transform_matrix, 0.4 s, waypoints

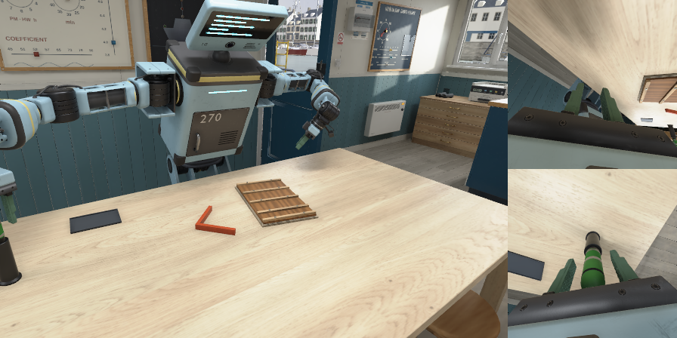R 398 -760 915, 0 0 -100, 50 -86 0, 64. L 204 362 887, -41 -41 -82, 71 -70 0, 32. Base. Camera 1241 -632 1321, -76 54 -37, 57 82 3
right matrix: 0.865 0.502 -0.003 0.398 0.502 -0.865 0.002 -0.760 -0.001 -0.003 -1.000 0.915; gripper: 0.064
left matrix: 0.573 0.712 -0.406 0.204 0.583 -0.702 -0.409 0.362 -0.576 -0.003 -0.818 0.887; gripper: 0.032
base: 0.000 0.000 0.000

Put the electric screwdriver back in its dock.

right matrix: 0.865 0.502 -0.003 0.399 0.502 -0.865 0.003 -0.760 -0.001 -0.004 -1.000 0.928
